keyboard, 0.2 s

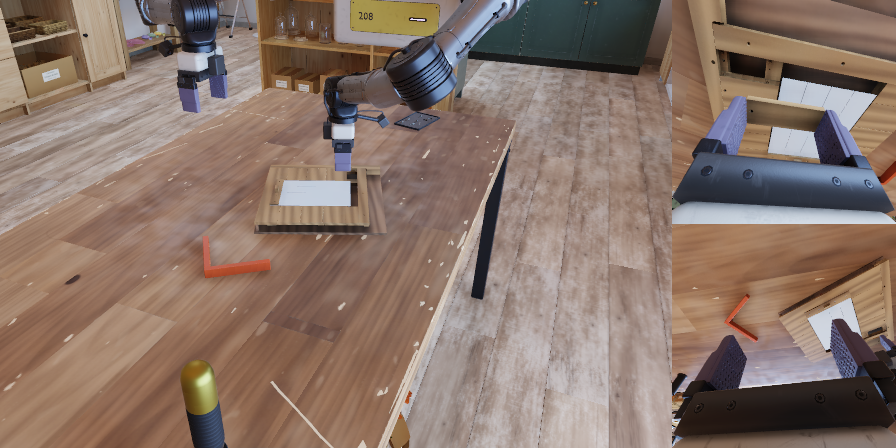R -279 362 1131, 0 100 -1, 37 1 93, 94. L 17 554 1251, 0 100 1, -1 1 -100, 76. Base. Camera 650, 0 51 86, 100 0 0

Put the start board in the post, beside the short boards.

L> x3 B -36 1 0.0
